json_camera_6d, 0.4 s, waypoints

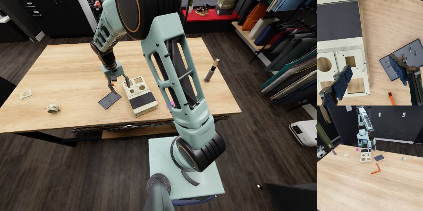R -244 -113 697, 0 50 86, -82 49 -29, 85. Base. Camera 1428, 0 -50 -87
{"arm": {"position": [-0.244, -0.113, 0.697], "rotation": [0.570, 0.710, -0.414, -0.821, 0.493, -0.287], "gripper": 0.085}, "base": [0.000, 0.000, 0.000]}

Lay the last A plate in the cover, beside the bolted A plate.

{"arm": {"position": [-0.244, -0.113, 0.697], "rotation": [0.570, 0.710, -0.414, -0.821, 0.493, -0.287], "gripper": 0.085}, "base": [0.000, 0.009, 0.000]}
